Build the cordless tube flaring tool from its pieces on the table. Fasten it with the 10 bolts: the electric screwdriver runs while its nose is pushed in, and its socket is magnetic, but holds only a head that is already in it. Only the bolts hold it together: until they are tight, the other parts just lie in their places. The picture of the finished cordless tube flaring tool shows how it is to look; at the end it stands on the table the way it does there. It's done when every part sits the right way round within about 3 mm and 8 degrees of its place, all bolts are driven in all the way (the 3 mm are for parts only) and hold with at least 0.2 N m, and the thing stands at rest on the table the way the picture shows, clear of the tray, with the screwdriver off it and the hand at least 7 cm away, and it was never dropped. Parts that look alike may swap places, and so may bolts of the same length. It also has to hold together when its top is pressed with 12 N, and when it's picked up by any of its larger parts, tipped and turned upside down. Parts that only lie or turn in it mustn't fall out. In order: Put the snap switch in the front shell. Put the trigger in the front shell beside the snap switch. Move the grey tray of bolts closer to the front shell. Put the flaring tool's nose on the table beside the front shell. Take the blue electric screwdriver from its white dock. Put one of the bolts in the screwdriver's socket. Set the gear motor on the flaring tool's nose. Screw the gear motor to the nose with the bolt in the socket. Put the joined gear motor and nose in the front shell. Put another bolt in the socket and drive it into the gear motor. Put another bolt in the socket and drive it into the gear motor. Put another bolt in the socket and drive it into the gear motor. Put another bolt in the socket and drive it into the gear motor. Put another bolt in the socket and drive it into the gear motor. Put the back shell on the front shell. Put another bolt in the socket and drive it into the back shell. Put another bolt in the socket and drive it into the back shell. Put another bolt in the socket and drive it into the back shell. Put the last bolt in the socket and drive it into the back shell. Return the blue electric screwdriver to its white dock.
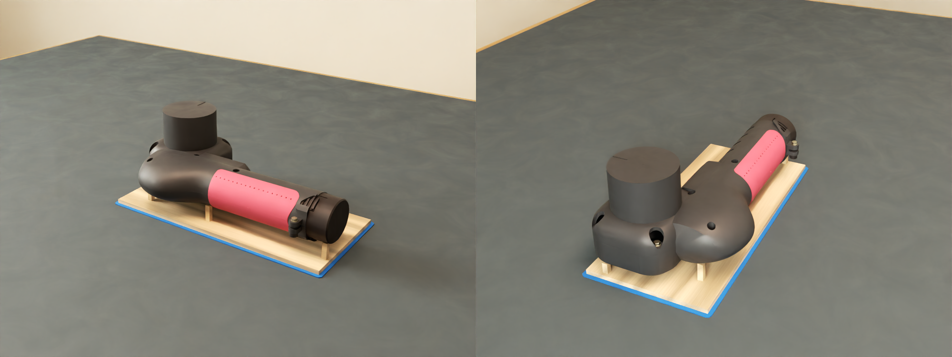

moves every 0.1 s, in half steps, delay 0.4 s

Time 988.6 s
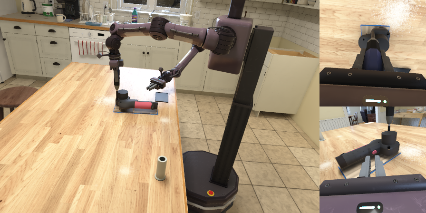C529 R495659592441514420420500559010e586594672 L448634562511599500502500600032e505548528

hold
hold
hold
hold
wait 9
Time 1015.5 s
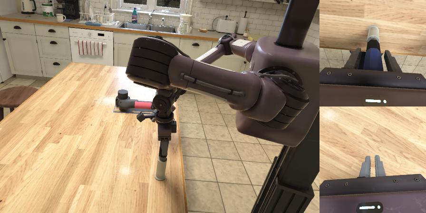C529 R504653486446582482450486585010e597561538 L518643421511599500502499600055e500536357

L500434500
L502458498
L502478498
hold
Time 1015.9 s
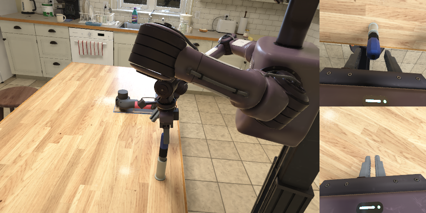C529 R504653486446582482450486585010e597561538 L518627421511599501502499600055e503528353

hold
hold
hold
hold
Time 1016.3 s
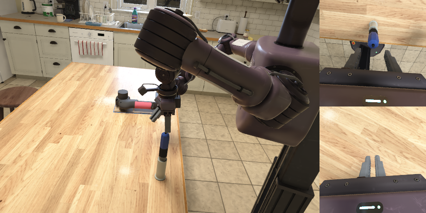C529 R504653486446582482450486585010e597561538 L518617421511599501502499600055e505523350

hold
hold
hold
hold
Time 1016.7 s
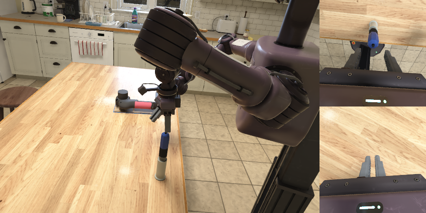C529 R504653486446582482450486585010e597561538 L518617421511599500502499600055e505523350

hold
hold
hold
hold
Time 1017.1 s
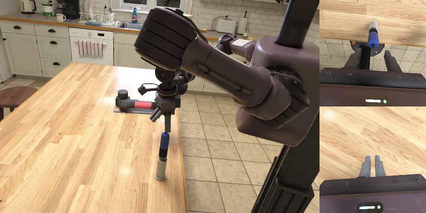C529 R504653486446582482450486585010e597561538 L518617421511599500502499600055e505523350

done
